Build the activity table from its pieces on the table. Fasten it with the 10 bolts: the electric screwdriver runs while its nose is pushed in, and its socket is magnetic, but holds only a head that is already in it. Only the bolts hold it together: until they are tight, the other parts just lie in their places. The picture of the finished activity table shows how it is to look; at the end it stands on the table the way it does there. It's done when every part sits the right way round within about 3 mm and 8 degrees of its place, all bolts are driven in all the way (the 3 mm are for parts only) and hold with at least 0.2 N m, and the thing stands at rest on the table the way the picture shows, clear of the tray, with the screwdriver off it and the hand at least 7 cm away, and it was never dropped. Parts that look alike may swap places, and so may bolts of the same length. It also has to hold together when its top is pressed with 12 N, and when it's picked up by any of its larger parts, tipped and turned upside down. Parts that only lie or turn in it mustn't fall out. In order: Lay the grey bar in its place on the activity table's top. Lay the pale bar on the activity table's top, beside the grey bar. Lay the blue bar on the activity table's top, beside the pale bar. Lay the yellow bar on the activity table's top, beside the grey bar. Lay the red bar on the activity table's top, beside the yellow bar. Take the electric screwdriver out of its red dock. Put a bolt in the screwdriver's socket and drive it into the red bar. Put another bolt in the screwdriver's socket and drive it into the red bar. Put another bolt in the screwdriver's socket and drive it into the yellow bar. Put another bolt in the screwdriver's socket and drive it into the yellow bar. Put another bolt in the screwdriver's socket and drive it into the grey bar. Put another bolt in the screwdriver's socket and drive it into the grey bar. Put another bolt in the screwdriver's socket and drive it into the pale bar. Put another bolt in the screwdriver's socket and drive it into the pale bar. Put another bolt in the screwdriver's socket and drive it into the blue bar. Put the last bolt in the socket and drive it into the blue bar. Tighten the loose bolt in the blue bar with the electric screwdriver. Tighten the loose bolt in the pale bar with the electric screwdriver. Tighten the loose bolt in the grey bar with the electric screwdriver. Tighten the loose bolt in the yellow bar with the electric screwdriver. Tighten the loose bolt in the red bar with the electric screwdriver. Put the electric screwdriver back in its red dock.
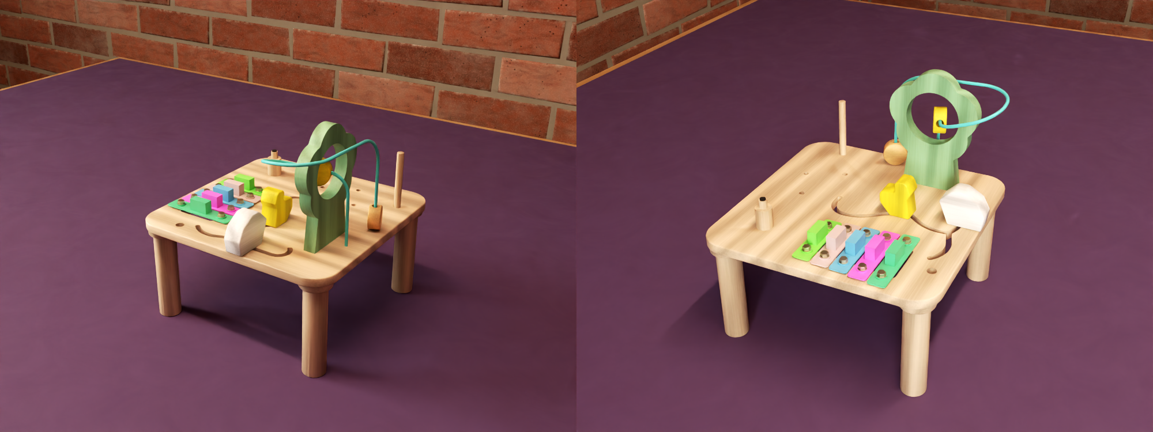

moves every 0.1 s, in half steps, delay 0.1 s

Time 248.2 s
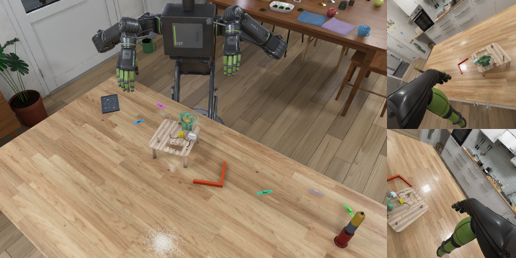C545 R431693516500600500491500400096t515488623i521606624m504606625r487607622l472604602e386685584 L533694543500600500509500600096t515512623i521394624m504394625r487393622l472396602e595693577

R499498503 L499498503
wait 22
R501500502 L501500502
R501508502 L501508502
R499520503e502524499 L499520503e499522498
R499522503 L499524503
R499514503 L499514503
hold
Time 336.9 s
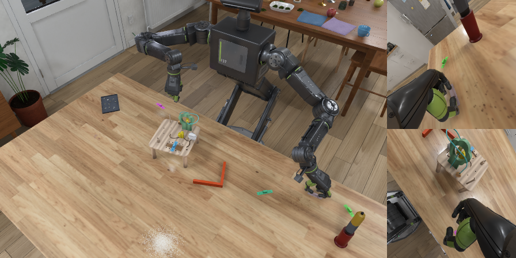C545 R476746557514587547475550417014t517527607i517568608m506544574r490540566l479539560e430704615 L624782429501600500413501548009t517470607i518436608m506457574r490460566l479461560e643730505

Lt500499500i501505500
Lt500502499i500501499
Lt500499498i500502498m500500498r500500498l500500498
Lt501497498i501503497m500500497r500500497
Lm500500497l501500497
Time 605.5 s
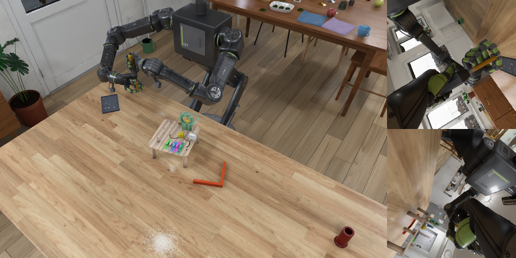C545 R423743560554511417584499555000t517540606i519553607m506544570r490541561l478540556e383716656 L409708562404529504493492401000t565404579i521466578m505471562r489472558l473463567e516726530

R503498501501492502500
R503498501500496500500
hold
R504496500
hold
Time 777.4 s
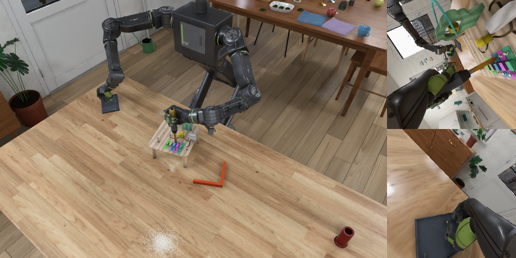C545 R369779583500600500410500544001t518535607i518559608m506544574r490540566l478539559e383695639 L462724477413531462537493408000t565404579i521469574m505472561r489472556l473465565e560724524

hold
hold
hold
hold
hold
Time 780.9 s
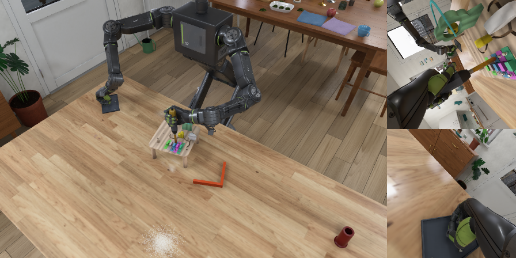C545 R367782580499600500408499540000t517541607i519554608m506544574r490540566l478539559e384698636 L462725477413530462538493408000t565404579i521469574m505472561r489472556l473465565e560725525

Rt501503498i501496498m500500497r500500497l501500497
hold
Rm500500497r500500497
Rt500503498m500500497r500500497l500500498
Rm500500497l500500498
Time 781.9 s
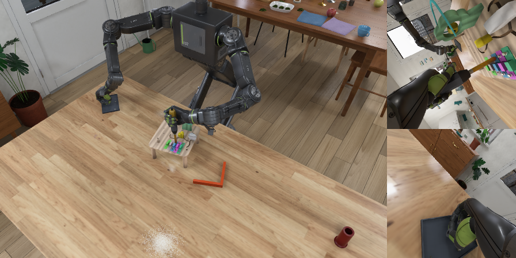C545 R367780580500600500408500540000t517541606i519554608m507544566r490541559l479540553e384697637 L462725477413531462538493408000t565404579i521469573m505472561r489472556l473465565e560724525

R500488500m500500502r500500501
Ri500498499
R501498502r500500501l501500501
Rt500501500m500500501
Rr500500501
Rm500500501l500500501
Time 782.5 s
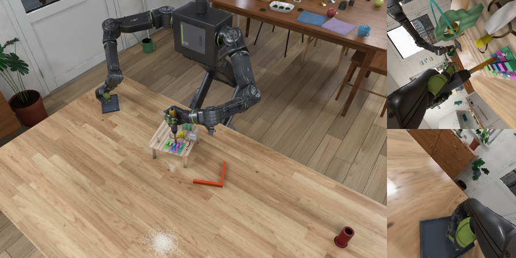C545 R367778580500600500408500540000t517540606i519553608m507544568r490541560l479540555e384695638 L462725477413531462538493408000t565404579i521469573m505472561r489472556l473465565e560724525

hold
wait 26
L501506502
R501492502498504496500 L503500501
R501484502497510490500 L504490503
R501476502494516483500 L493494508495500489500
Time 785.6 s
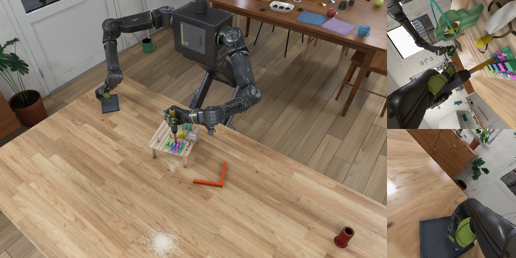C545 R367778580501600500409501541000t517540606i519553608m507544569r490541561l479540556e384695638 L462725477413531462537493408000t565404579i521469574m505472561r489472556l473465565e560724525

R500472500491522478500 L476504514489500474500e486472485
R504470500492524475500 L463508519487500466500
R512472501494526474500 L460510518486500464500
R517476498493526472500 L460512518486500464500
R521478496493526472500 L463512516486500464500
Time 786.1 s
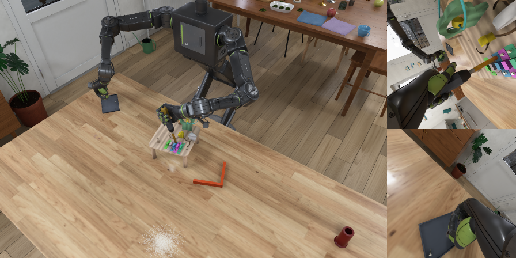C545 R369771580520598491421521557000t517540606i519553608m507544569r490541561l479540556e382693642 L455727480421545459534477409000t565404579i521469574m505472561r489472556l473465565e555718521

R522480495495526473500 L476500510492500475500
R523482497495526473500 L494482505
R525482496497526472500 L505464509500502500500
R525482496497524472500 L506452517500506504500
R527482495496524471500 L498454532500510509500
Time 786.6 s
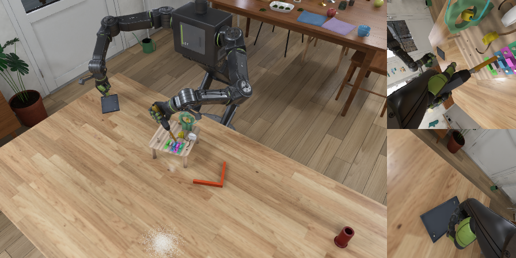C545 R376766578540589479445542573000t517540606i519553608m507544569r490541561l479540556e382694643 L450726482429555456529466410000t565404579i521469574m505472561r489472556l473465565e548713519

R526482498498524470500 L487470549500512509500
R524482499501524470500 L475482562502512508500e499506503
R521480496499524471500 L469484563502510508500
R521480494499524471500 L472484564502510508500
R524484494501524470500 L476484564503512510500
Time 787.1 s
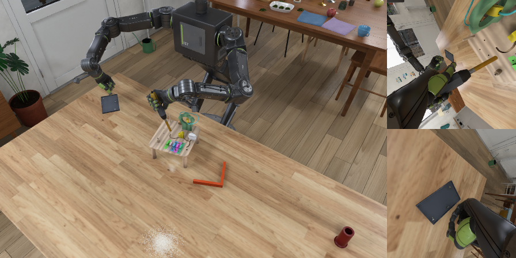C545 R383761576556575466476554581000t517540606i519553608m507544569r490541561l479540556e382696643 L445719495421549463523469408000t565404579i521469574m505472561r489472556l473465565e548713519

R526484494502522468500 L478484563503512510500
R526484494502522468500 L478486563504510507500
R528482493501522470500 L475486565504510507500
R529478494502522470500 L475488565504512507500
R527478495502520468500 L475488562502512508500e481508503
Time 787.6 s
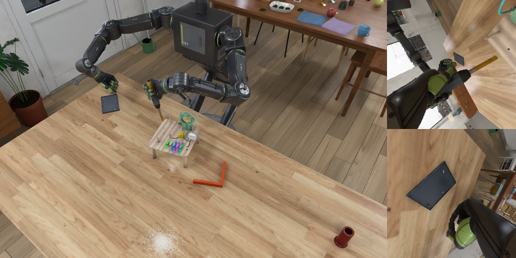C545 R389756573567558454510555583000t517540606i519553608m507544569r490541561l479540556e382700643 L438715512414543473516472405000t565404579i521469574m505472561r489472556l473465565e545717520

R527482495502520468500 L474490560504510507500
R528484497502520468500 L475490557505510506500
R529482494501520466500 L475488557505512506500
R529482494502518465500 L478486554504512507500
R530482494502518465500 L477486557504512507500
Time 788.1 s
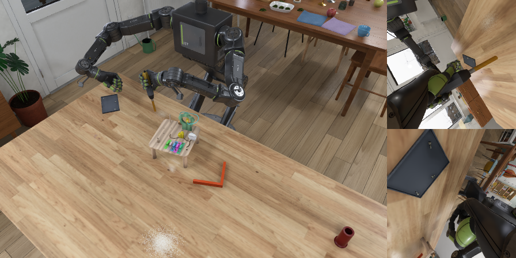C545 R397751571571538441541545579000t517540606i519553608m507544569r490541561l479540556e383705646 L430713528409538483508477403000t565404579i521469574m505472561r489472556l473465565e540720522

R529482494502516468500 L476488555505510506500
R530480494501516466500e501516511 L473488557507510505500
R531480495501516466500 L472488555506512504500e464502509
R529482496501516466500 L470490551506512504500
R531480495500516464500 L469488549506510504500
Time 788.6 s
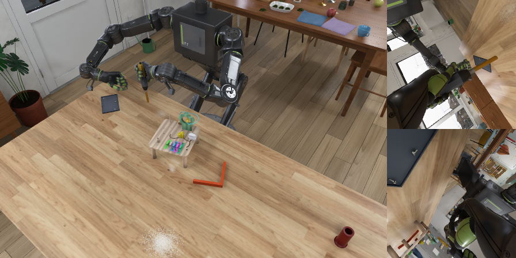C545 R404746568570517431565527572000t517540606i519553608m507544569r490541561l479540556e383709650 L422710543406533494499482402000t565404579i521469574m505472561r489472556l473465565e531722524

R532482493501514466500 L468492548508510503500
R531478491499512467500 L469490549508510503500
R531480491499512467500 L470494551510510502500
R531484486498508479500 L473496545509508500500
R531490477500504491500 L475496535506506499500e470498511
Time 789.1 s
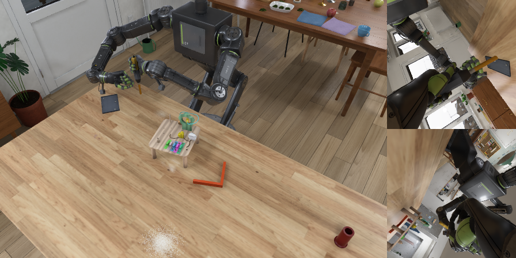C545 R411740565562496422578503562000t517540606i519553608m507544569r490541561l479540556e384716654 L413709557405530506490489401000t565404579i521469574m505472561r489472556l473465565e520724528

R524494481 L486496521504504500500
R512496492499500498500
hold
hold
hold
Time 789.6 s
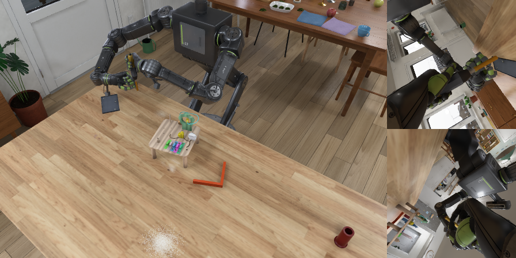C545 R415739562561492421579500561000t517540606i519553608m507544569r490541561l479540556e385718653 L409709562405530510487493401000t565404579i521469574m505472561r489472556l473465565e516724530

L503496501
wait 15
R503498501501500502500
R506502499504504503500 L504498500499494498500
R511508499507510505500 L505496497499486498500
R517516498513514509500 L504496494500478500500
R519520497517518512500 L504496494500474500500
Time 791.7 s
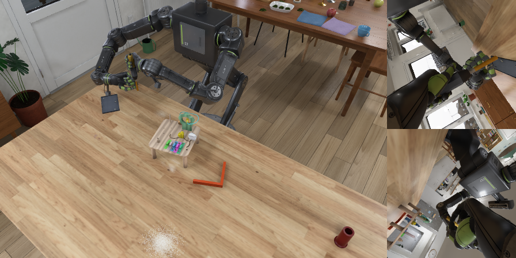C545 R416740562558496419581499558000t517540606i519553608m507544569r490541561l479540556e384717655 L409709562405530505492492401000t565404579i521469574m505472561r489472556l473465565e517724529

R521520496516518510500 L505498493499472498500
R521518496513516507500 L507496492500472500500
R522510495509510504500 L505496493500478500500
R526502494 L504496495500484500500
R520496494 L504496498500490500500
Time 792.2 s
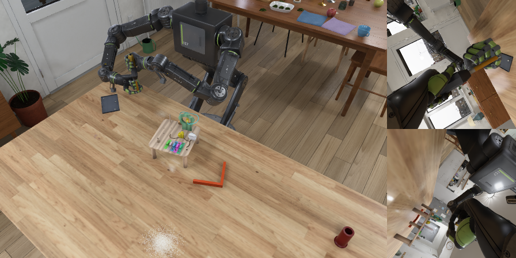C545 R420746560546510412589499546000t517540606i519553608m507544569r490541561l479540556e384716661 L409709559406530482516492402000t565404579i521469573m505472561r489472556l473465565e521723527

hold
hold
hold
hold
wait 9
R503496501501498502500
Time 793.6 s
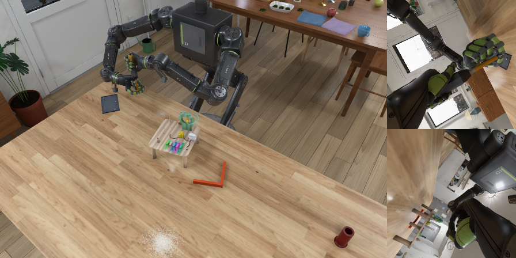C545 R423746559546511412589499546000t517540606i519553608m507544569r490541561l479540556e384716660 L409709558407530478520492402000t565404579i521469573m505472561r489472556l473465565e522723527

R504492500500492500500
R504488500500490500500
R504490500
R502494499500498500500
R503494501
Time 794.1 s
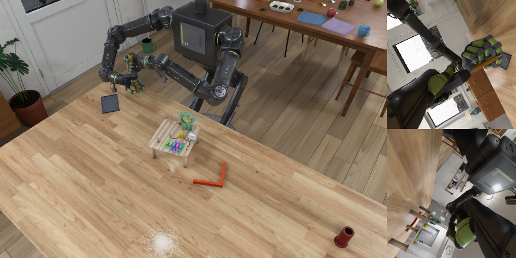C545 R423744559550511414586499550000t517540606i519553608m507544569r490541561l479540556e383715658 L409709558407530478520492402000t565404579i521469573m505472561r489472556l473465565e522723527

R503492501
hold
hold
hold
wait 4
R503496501
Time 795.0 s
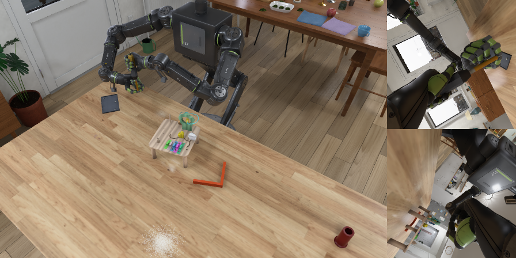C545 R423743559550511414586499551000t517540606i519553608m507544569r490541561l479540556e383715658 L409709558407530478520492402000t565404579i521469574m505472561r489472556l473465565e522723527

hold
R503496501500498500500
R503496501500492500500
R502496499500490500500
R503496501501500502500
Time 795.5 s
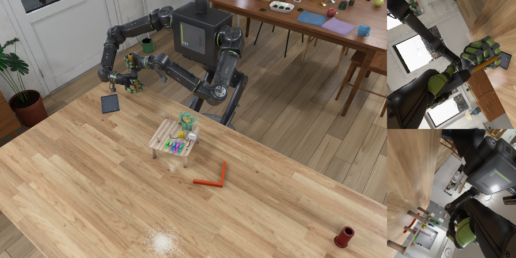C545 R423743560553511416584499554000t517540606i519553608m507544569r490541561l479540556e383715657 L409709558407530478520492402000t565404579i521469573m505472561r489472556l473465565e522723527

R504498503501510502500
R504498503500516500500
R504498503500514500500
R503498501500502500500
R502498499500490500500
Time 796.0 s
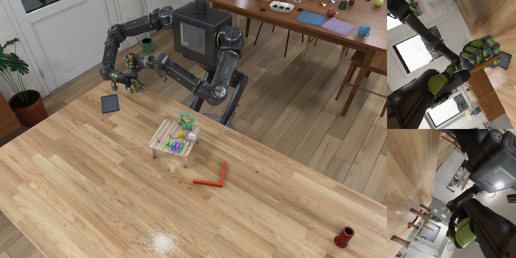C545 R423743560546512412589499546000t517540606i519553608m507544569r490541561l479540556e383715661 L409709558407530478520492402000t565404579i521469573m505472561r489472556l473465565e522723527

R504498498500488500500
R504498498
hold
hold
hold
